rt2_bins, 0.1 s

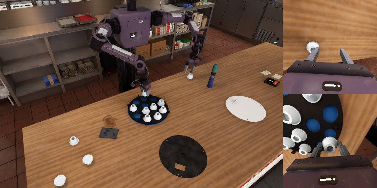R 472 -123 75, -5 19 -98, -99 -17 2, 54. L 431 347 90, 6 -27 -96, -3 -96 27, 70. Base. Camera 1357 -681 928, -66 39 -64, 51 86 0

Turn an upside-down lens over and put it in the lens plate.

0 128 127 120 125 128 127 149 126 138 125 140 132 127 93 128 128 128
